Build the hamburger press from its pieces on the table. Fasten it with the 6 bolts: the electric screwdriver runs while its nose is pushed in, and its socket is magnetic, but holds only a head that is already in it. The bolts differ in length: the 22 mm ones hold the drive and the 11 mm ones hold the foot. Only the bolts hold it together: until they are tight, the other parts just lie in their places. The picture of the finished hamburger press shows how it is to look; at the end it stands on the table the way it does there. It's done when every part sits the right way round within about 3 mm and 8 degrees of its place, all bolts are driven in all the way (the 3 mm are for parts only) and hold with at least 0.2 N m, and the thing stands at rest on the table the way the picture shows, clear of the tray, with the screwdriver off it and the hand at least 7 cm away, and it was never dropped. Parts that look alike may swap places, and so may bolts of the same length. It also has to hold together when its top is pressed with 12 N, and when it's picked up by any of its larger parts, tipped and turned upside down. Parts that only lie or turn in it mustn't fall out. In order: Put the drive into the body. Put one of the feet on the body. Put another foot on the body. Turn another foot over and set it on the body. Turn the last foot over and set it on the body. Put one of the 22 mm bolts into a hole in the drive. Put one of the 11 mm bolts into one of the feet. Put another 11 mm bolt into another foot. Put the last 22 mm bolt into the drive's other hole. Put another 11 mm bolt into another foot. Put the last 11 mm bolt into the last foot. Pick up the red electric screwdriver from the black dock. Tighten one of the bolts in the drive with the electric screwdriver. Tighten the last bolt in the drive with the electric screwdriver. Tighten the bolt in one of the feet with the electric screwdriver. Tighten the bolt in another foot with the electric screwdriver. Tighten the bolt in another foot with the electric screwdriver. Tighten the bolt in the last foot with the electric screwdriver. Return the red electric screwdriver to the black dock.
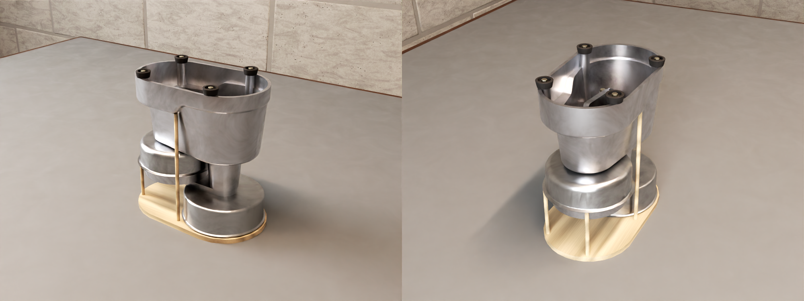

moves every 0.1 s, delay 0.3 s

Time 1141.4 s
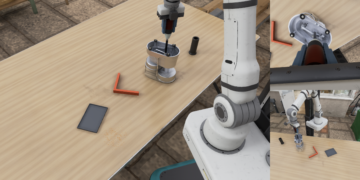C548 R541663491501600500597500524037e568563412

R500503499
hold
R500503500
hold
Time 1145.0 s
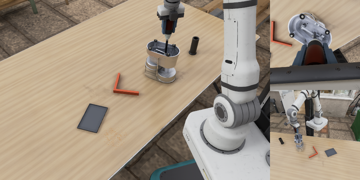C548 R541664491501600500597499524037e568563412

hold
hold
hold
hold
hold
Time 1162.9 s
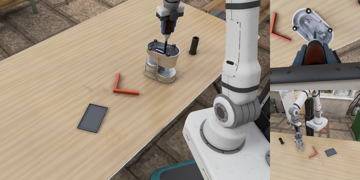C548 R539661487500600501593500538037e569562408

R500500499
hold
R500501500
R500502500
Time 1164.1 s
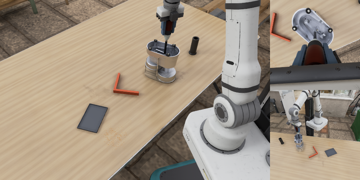C548 R539662487500600501593500538037e569562409

hold
R500503500
hold
hold
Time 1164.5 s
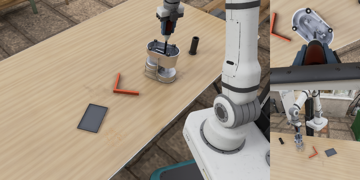C548 R539662487500600501593500538037e569562409

R500503500
hold
hold
R500503500
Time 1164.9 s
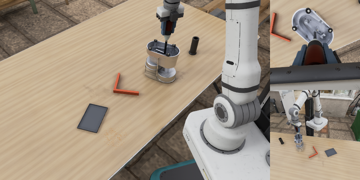C548 R539662487500600501593500538037e569562409

hold
hold
R500503500
hold
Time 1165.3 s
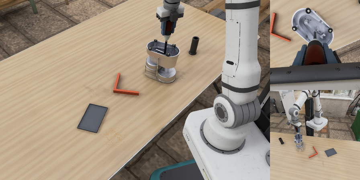C548 R539662487500600501593500538037e569562409

hold
R500503500
hold
hold
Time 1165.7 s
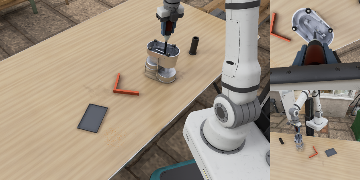C548 R539662487500600501593500538037e569562409

R500503500
hold
hold
R500503500
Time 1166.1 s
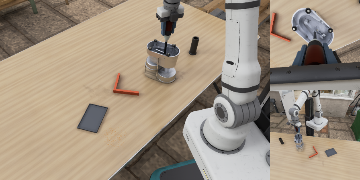C548 R539662487500600501593500538037e569562409

hold
hold
hold
R500503500
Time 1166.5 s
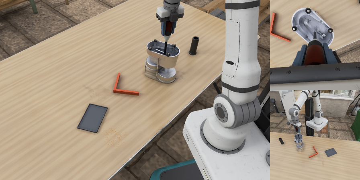C548 R539663487500600501593500538037e568562409

hold
hold
hold
R500503500
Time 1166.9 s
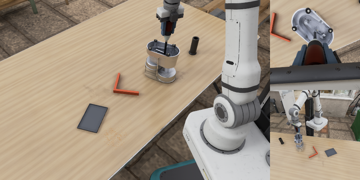C548 R539663487500600501593500538037e568562409

hold
hold
R500503500
hold
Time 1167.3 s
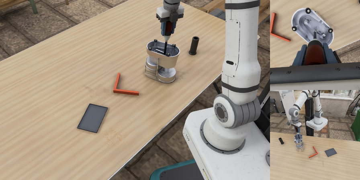C548 R539663487500600501593500538037e568562409

hold
R500503500
hold
hold
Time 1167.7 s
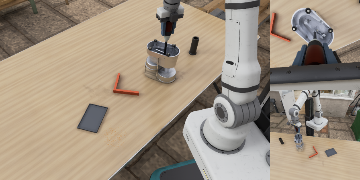C548 R539663487500600501593500538037e568562409

R500503500
hold
hold
R500503500
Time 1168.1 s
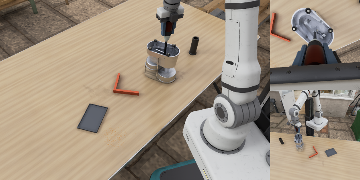C548 R539663487500600501593500538037e568562409

hold
hold
R500503500
hold
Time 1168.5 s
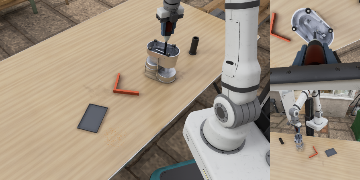C548 R539663487500600501593500538037e568562409

hold
R500503500
hold
R500504499
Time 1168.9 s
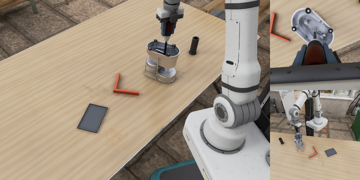C548 R539663487500600501593500538037e568562409

hold
hold
hold
hold
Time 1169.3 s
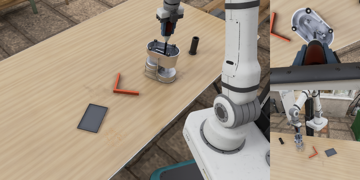C548 R539663487500600501592500539037e568562409

hold
hold
hold
hold
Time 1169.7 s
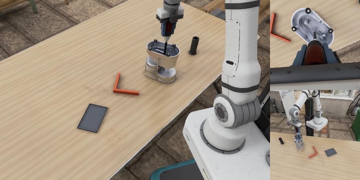C548 R539664487500600502593500538037e568562409

hold
hold
hold
hold
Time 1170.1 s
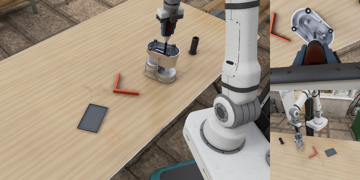C548 R539664487500600502593500538037e568562409

hold
hold
hold
hold
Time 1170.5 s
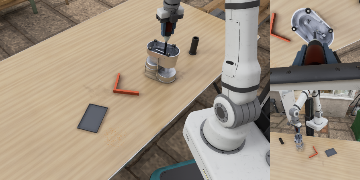C548 R539664487500600502593500538037e568562409

hold
hold
hold
hold
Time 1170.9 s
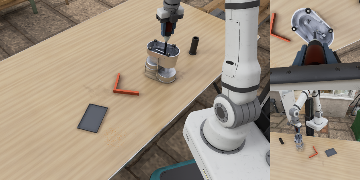C548 R539664487500600502593500538037e568562409

hold
hold
hold
hold
hold
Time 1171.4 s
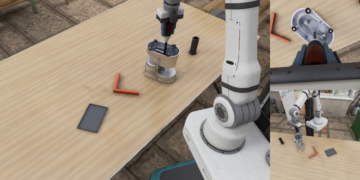C548 R539664487500600502593500538037e568562409

hold
hold
hold
hold
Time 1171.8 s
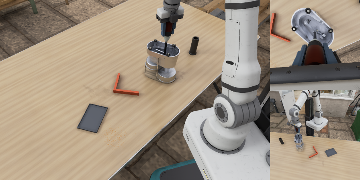C548 R539664487500600502593500538037e568562409

hold
hold
hold
hold
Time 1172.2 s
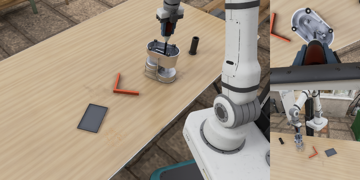C548 R539664487500600502593500538037e568562409

hold
hold
hold
hold
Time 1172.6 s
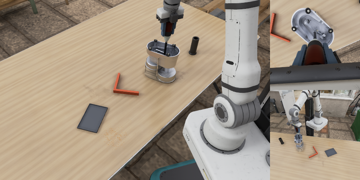C548 R539664487500600502593500538037e568562409

hold
hold
hold
hold
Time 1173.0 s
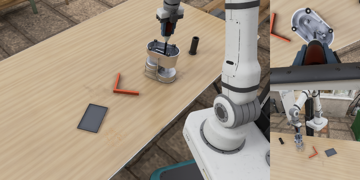C548 R539664487500600502593500538037e568562409

hold
hold
hold
hold
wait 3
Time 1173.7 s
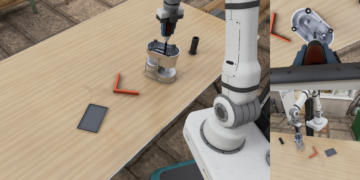C548 R539664487500600502593500538037e568562409

hold
hold
hold
hold
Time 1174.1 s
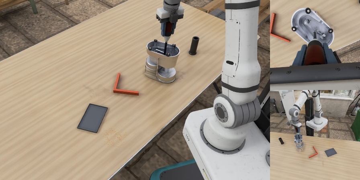C548 R539664487500600502593500538037e568562409

hold
hold
hold
hold
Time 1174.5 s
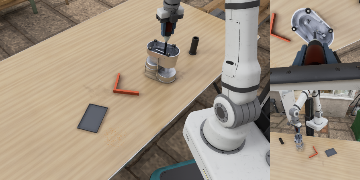C548 R539664487500600502593500538037e568562409

hold
hold
hold
hold
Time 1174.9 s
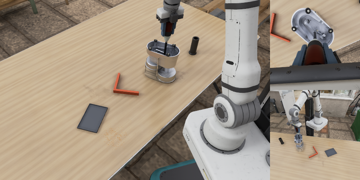C548 R539664487500600502593500538037e568562409

hold
hold
hold
hold
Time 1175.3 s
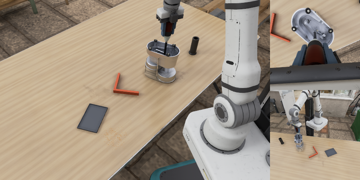C548 R539664487500600502593500538037e568562409

hold
hold
hold
hold
hold
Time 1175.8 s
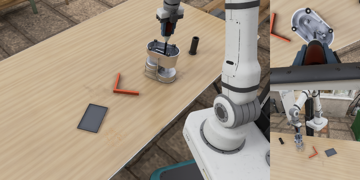C548 R539664487500600502593500538037e568562409

hold
hold
hold
R500503500
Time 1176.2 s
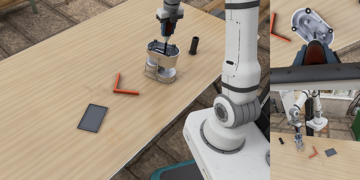C548 R539664487500600502593500538037e568562409

R500502500
R500500500
R500497499
R500493499
R500487499500498500500
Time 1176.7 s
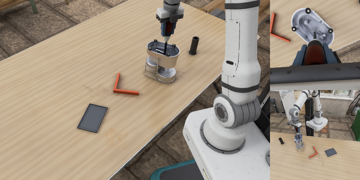C548 R539663487500600501593500538037e568562409

R501477495500495500500
R502470490500491500500
R502471484500488500500
R502479480500485500500
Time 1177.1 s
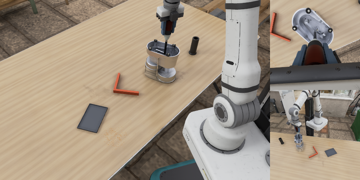C548 R539662487500600501593500538037e569561408

R502491482500487499500
R501499490499491499500
R500503496
hold
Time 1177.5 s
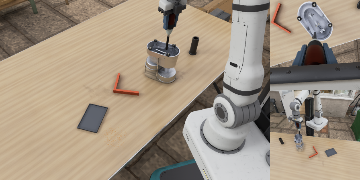C548 R540650481500600502584499554037e572558399

hold
hold
hold
hold
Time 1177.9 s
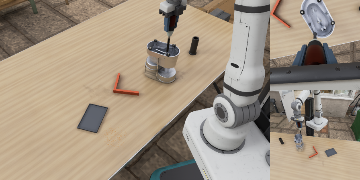C548 R540651478500600501580499560037e572557398

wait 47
R501500499500499500500
R502501498
R503502496
R504502496
R503502498
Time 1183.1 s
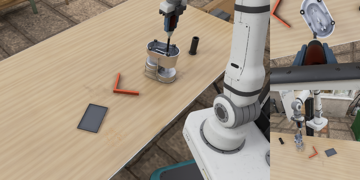C548 R540651478500600501580499561037e572557397

R501501499500499500500
hold
hold
hold
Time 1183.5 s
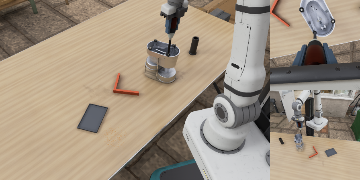C548 R542652477500600501579499561037e573557397

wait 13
R500499500
R500500500
R500501500
R500501500
hold
hold
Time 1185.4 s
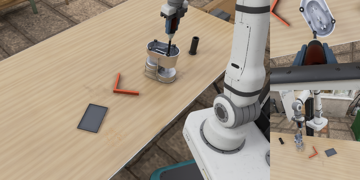C548 R542653477500600501579499561037e573557397

hold
R500499499
hold
R500499498
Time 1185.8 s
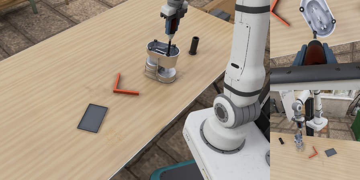C548 R542653476500600500579499561037e573557397

hold
hold
hold
hold
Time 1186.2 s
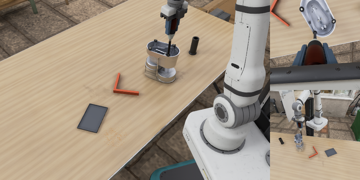C548 R542653476500600501579499561037e573557397

hold
R500499500
hold
hold
